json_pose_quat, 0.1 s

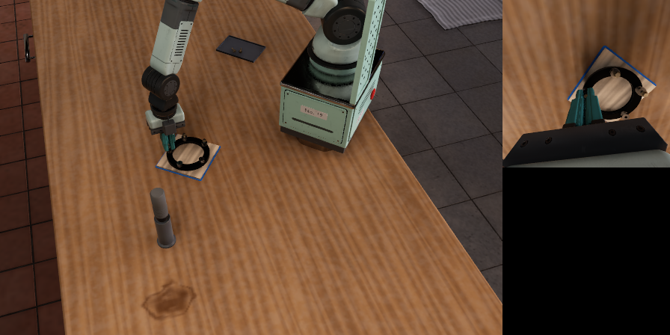R 352 309 809, 1 3 -100, -64 -77 -3, 7. Camera -339 1163 1928, 30 -59 -75, -89 -45 0
{"arm": {"position": [0.352, 0.309, 0.809], "rotation": [0.014, -0.940, 0.341, 0.000], "gripper": 0.007}}

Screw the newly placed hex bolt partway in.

{"arm": {"position": [0.352, 0.310, 0.807], "rotation": [0.019, -0.846, 0.533, 0.001], "gripper": 0.005}}
